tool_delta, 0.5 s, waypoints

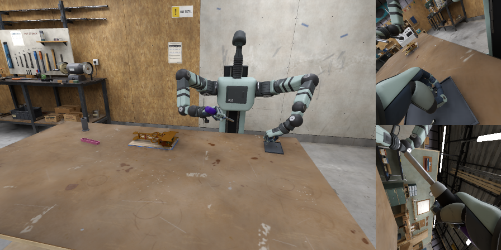R 171 330 975, 38 42 -82, 65 -75 -9, 0, tips 30 54 86, 17 30 59, 4 29 58, -8 26 54. L 483 513 1106, 0 96 27, 98 4 -18, 0, tips 15 -33 90, 16 -44 91, 6 -38 52, -8 -36 47. Base. Camera 526, 0 34 94, 100 0 0

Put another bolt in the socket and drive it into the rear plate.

R500500500500500500500t500502499i501508489m500508489r499509488 L471507492494501523500t500496498i500503498m500500500r500500500
